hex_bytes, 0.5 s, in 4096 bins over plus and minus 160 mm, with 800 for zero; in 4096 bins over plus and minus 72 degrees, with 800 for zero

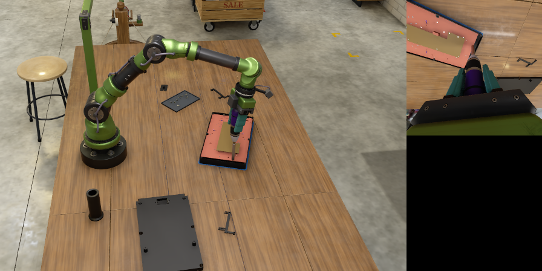R 139 958 1313, -17 98 -8, 39 0 -92, 39. Camera 1902, 2 61 79, 100 -3 0

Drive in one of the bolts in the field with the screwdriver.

80280C83A800800800FE4
